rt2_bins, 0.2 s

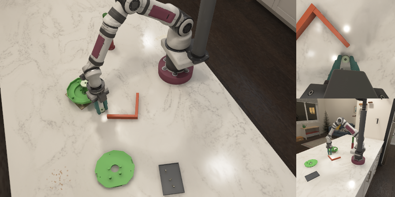R 401 86 15, 0 0 -100, 95 31 0, 27. Camera 464 763 943, -23 -56 -80, -92 39 -1

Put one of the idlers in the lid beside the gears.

0 128 128 138 128 128 128 254
